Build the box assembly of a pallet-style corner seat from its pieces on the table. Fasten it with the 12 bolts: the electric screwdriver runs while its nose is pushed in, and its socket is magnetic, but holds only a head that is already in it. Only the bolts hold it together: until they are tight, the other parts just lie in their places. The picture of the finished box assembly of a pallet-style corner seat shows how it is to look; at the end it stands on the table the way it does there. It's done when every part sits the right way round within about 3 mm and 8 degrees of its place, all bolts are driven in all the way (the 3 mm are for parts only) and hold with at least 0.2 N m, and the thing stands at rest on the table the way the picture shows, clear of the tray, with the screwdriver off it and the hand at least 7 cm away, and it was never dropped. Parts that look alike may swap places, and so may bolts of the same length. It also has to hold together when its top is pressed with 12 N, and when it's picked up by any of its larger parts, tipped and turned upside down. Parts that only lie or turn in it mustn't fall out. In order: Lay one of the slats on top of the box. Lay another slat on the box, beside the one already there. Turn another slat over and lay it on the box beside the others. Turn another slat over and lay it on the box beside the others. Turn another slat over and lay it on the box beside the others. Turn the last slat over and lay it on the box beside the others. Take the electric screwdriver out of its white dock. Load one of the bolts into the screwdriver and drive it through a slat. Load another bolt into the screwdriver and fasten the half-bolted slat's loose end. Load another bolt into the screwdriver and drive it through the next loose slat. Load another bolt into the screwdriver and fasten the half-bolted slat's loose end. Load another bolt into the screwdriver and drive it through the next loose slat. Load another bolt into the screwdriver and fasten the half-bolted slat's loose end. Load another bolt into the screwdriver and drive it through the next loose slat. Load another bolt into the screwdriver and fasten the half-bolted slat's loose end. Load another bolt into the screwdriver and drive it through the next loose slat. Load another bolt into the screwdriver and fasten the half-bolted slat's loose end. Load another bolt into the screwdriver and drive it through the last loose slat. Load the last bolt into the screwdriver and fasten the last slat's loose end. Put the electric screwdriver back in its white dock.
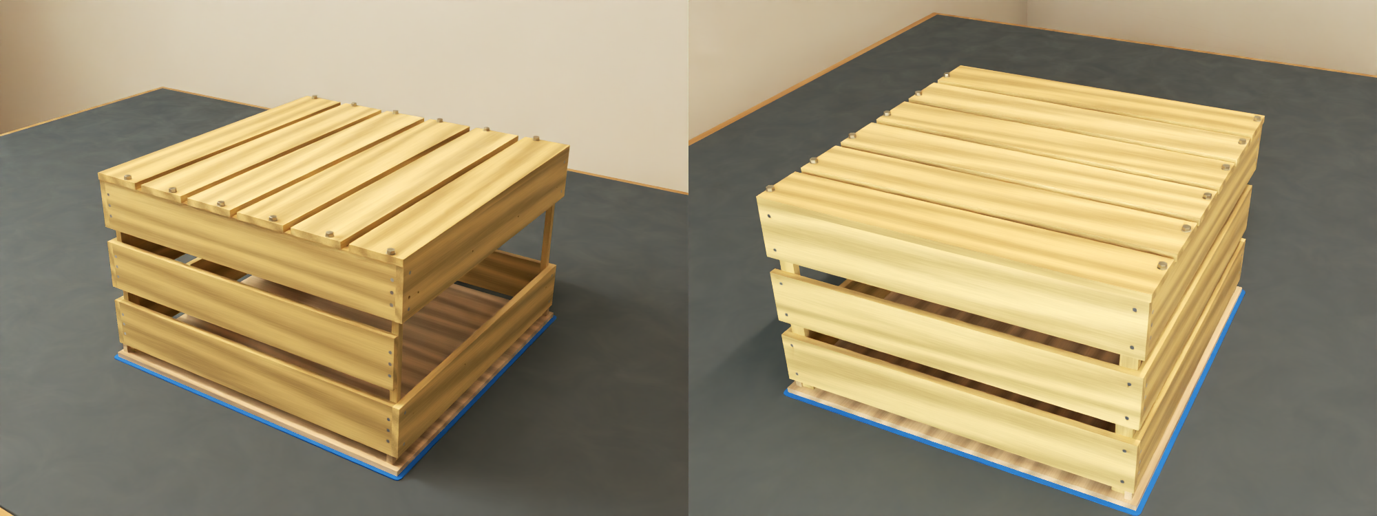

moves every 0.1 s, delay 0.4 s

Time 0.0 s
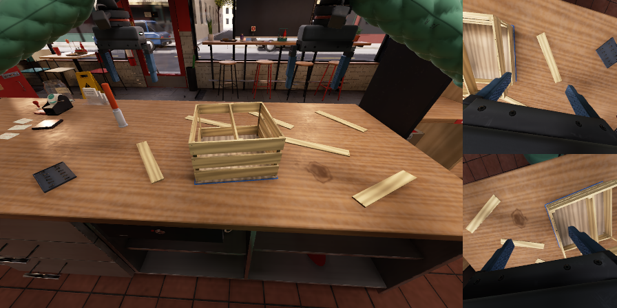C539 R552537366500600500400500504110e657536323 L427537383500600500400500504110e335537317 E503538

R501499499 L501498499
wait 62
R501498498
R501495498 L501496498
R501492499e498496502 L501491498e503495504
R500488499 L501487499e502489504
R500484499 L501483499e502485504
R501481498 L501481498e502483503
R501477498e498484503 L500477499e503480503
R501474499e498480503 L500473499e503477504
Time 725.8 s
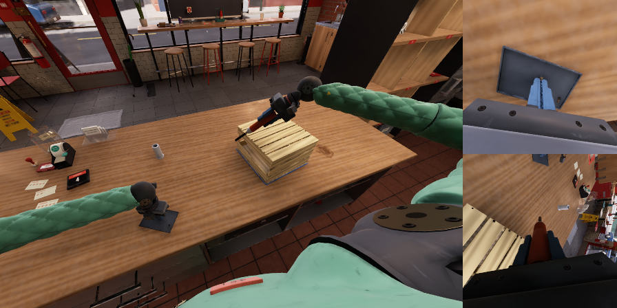C547 R531611401429571503430429504031e671572322 L418692328499600500600501492002e323600254 E479546

hold
L500498499
L500496499
L499493499
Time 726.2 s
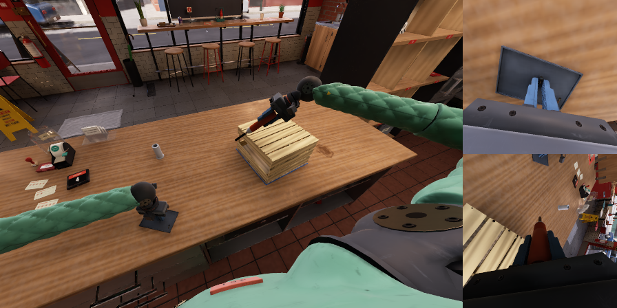C547 R531611401429571503430429504031e672572322 L418692327500600499600500491010e323600254 E479546

L499491499
L499490499
L500490499
L500492499
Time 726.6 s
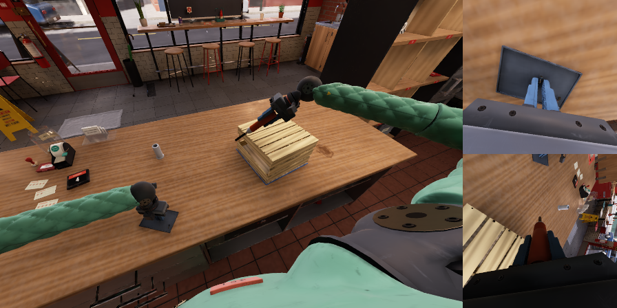C547 R531611401429571503430429504031e672572322 L418691327500600499600500491010e323600254 E479546

L500495499
hold
hold
hold
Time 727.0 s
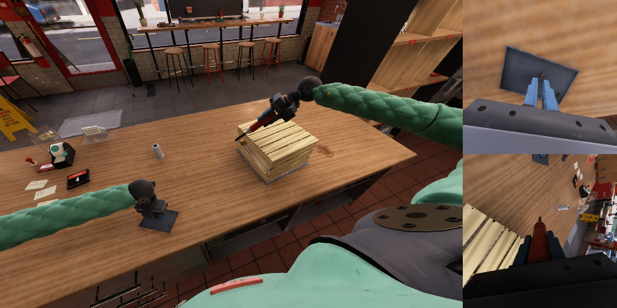C547 R531611401429571503430429504031e672572322 L418688327500600499600500491010e322599254 E479546

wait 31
L499501499
L499504498500501500500
L499506498
L499506498500501500500
L499506498500501500500e502500505
L500505498
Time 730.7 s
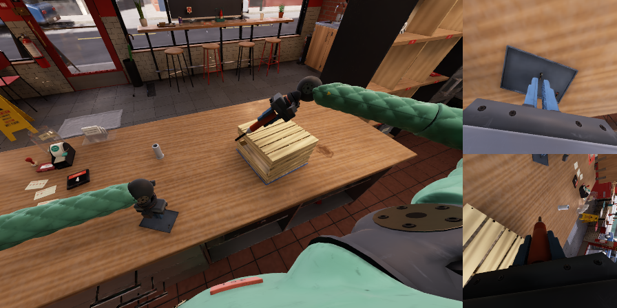C547 R531611401429571503430429504031e672572322 L418688328500600499600500491010e322598254 E479546

L500504499
L499503500
L499502499
hold
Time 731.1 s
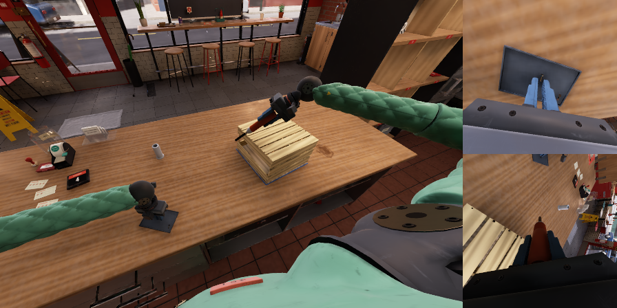C547 R531611401429571503430429504031e672572322 L418691327500600499599500490010e323599254 E479546

hold
L500500499500500500490
hold
hold
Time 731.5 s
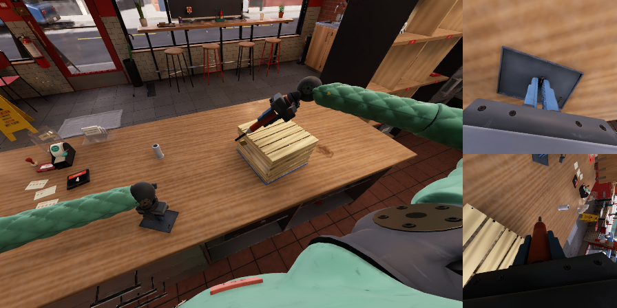C547 R531611401429571503430429504031e672572322 L418692327500600499599500490010e323599254 E479546

hold
L500498500
L502493502
L505487505500496499500
